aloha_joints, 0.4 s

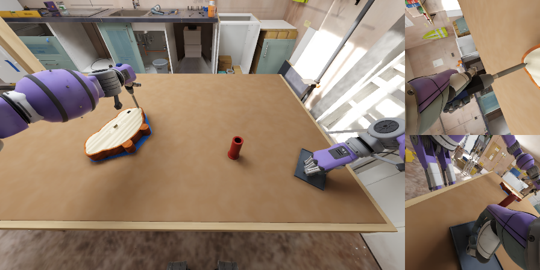R joints 81 77 -74 80 124 -74 -107, 396 -405 773, 0 0 -100, -12 99 0, 3, tips 17 34 106, 18 60 108, 7 44 74, -10 40 66. L joints 108 47 -90 74 7 -38 8, 763 362 948, 60 72 -34, -76 65 3, 0, tips 63 -97 79, 21 -33 79, 5 -30 67, -11 -29 59. Torso joints 376. Base. Head 0 50. Camera 180 0 1250, 64 0 -77, 0 -100 0
[1.892, 0.813, -1.577, 1.291, 0.131, -0.670, 0.131, 0.00, 0.063, -0.097, 0.079, 0.021, -0.033, 0.079, 0.005, -0.030, 0.067, -0.011, -0.029, 0.059, 1.418, 1.348, -1.285, 1.401, 2.165, -1.288, -1.875, 0.03, 0.017, 0.034, 0.106, 0.018, 0.060, 0.108, 0.007, 0.044, 0.074, -0.010, 0.040, 0.066, 0.376, 0.000, 0.000, 0.000, 0.000, 0.871]

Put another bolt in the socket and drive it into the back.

[1.895, 0.815, -1.578, 1.294, 0.140, -0.670, 0.127, 0.00, 0.064, -0.096, 0.079, 0.022, -0.034, 0.072, 0.005, -0.032, 0.062, -0.012, -0.031, 0.056, 1.392, 1.338, -1.291, 1.393, 2.163, -1.273, -1.909, 0.03, 0.017, 0.034, 0.106, 0.018, 0.060, 0.108, 0.007, 0.044, 0.074, -0.010, 0.040, 0.066, 0.376, 0.000, 0.000, 0.000, 0.000, 0.871]
